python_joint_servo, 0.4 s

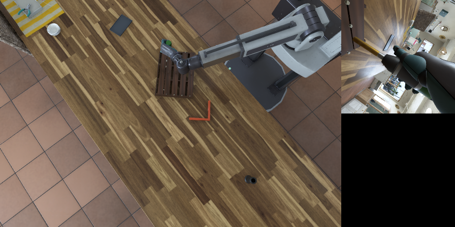R joints 23 79 189 -76 -74 11, 593 -458 193, -70 -66 -26, 70 -70 -12, 0, tips 65 96 78, 21 43 87, 5 34 82, -11 34 77, -28 41 73. Torso joints 663. Base. Camera 1005 122 1434, -11 -17 -98, -79 61 -2
arm.servo_j([0.394, 1.374, 0.189, -1.335, -1.284, 0.192])
arm.gripper.move(0.000)
arm.move_thumb(0.065, 0.096, 0.078)
arm.move_index(0.021, 0.043, 0.087)
arm.move_middle(0.005, 0.034, 0.082)
arm.move_ring(-0.011, 0.034, 0.077)
arm.move_little(-0.028, 0.041, 0.073)
torso.move(0.663)
base.move(0.000, 0.000, 0.000)

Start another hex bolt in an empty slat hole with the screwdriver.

arm.servo_j([0.392, 1.359, 0.204, -1.336, -1.274, 0.209])
arm.move_thumb(0.065, 0.095, 0.079)
arm.move_index(0.021, 0.040, 0.081)
arm.move_middle(0.005, 0.034, 0.074)
arm.move_ring(-0.011, 0.034, 0.072)
arm.move_little(-0.027, 0.041, 0.072)
